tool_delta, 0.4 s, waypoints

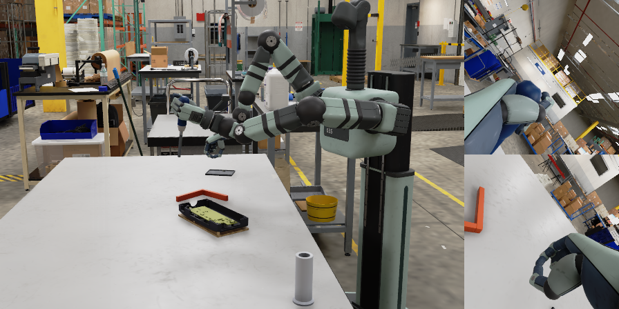R -77 480 2095, -8 100 0, -100 -8 -1, 0, tips 14 32 90, 16 43 92, 5 37 53, -8 36 47. L -191 209 1785, -70 -41 58, 59 11 80, 0, tips 31 -53 87, 16 -29 65, 5 -27 63, -7 -23 59. Base. Camera 589, 0 22 98, 100 1 0

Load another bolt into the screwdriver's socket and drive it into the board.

R536509489500503469500t501509496i502489492m500500500r500500500 L485504511502501500500t497489494i500493478m500490482r499487481 B500500500
